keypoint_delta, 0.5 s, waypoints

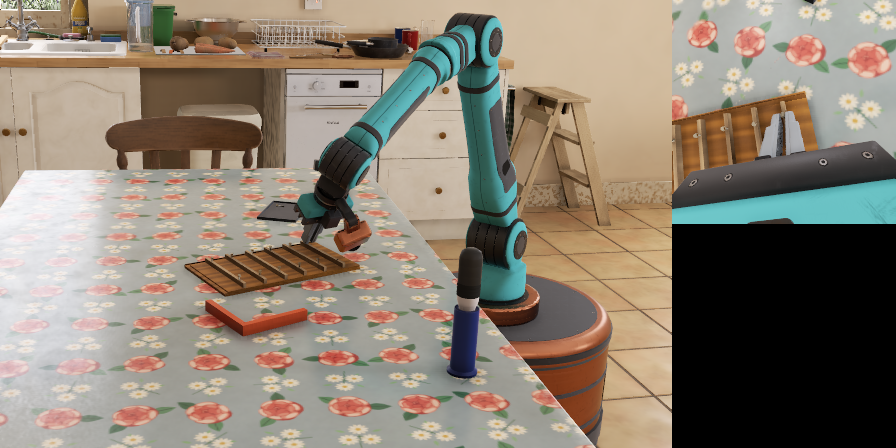R -37 598 1817, -30 84 46, 83 0 56, 6. Base. Camera 1395, 1 30 95, 100 -3 0

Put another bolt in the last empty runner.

R500504500503499503495499498 B500500500
